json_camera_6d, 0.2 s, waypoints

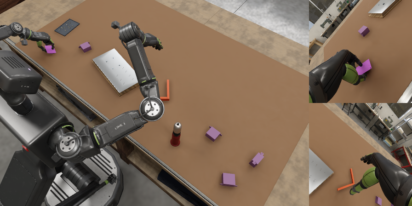R -36 -230 1111, 0 55 84, 64 -65 42, 96, tips 15 -12 123, 21 106 124, 4 106 125, -13 107 122, -28 104 102. L -660 -340 1516, 7 52 85, -89 42 -19, 16, tips 16 -24 124, 16 -66 125, 6 -44 67, -9 -40 59, -21 -40 54. Base. Camera 1863, 0 -54 -84
{"right": {"position": [-0.036, -0.230, 1.111], "rotation": [-0.771, -0.533, 0.349, 0.637, -0.647, 0.419], "gripper": 0.096, "thumb": [0.015, -0.012, 0.123], "index": [0.021, 0.106, 0.124], "middle": [0.004, 0.106, 0.125], "ring": [-0.013, 0.107, 0.122], "little": [-0.028, 0.104, 0.102]}, "left": {"position": [-0.660, -0.340, 1.516], "rotation": [0.457, 0.744, -0.488, -0.887, 0.423, -0.187], "gripper": 0.016, "thumb": [0.016, -0.024, 0.124], "index": [0.016, -0.066, 0.125], "middle": [0.006, -0.044, 0.067], "ring": [-0.009, -0.040, 0.059], "little": [-0.021, -0.040, 0.054]}, "base": [0.000, 0.000, 0.000]}

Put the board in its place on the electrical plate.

{"right": {"position": [-0.037, -0.231, 1.111], "rotation": [-0.771, -0.532, 0.349, 0.636, -0.648, 0.419], "gripper": 0.096, "thumb": [0.015, -0.012, 0.123], "index": [0.021, 0.106, 0.124], "middle": [0.004, 0.106, 0.125], "ring": [-0.013, 0.107, 0.122], "little": [-0.028, 0.104, 0.102]}, "left": {"position": [-0.661, -0.339, 1.517], "rotation": [0.449, 0.751, -0.484, -0.892, 0.407, -0.196], "gripper": 0.000, "thumb": [0.016, -0.028, 0.123], "index": [0.016, -0.060, 0.124], "middle": [0.006, -0.045, 0.065], "ring": [-0.010, -0.041, 0.058], "little": [-0.021, -0.040, 0.053]}, "base": [0.000, 0.000, 0.000]}
